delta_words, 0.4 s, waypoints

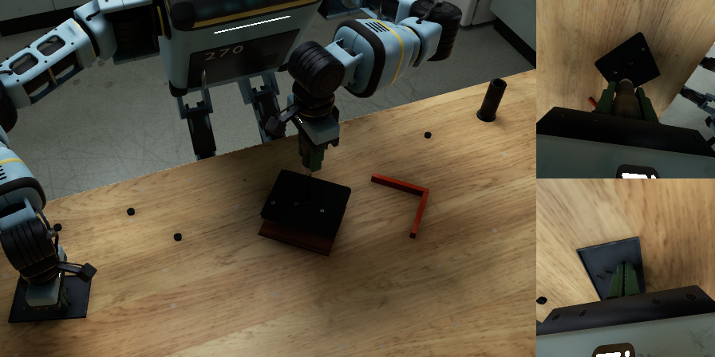R -411 1007 531, -1 100 0, 10 0 -99, 2. L 73 795 721, 0 100 0, -42 0 91, 35. Camera 1022, -1 77 64, 100 1 0

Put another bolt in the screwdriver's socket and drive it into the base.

R right 0 close 2 L down 4 close 35
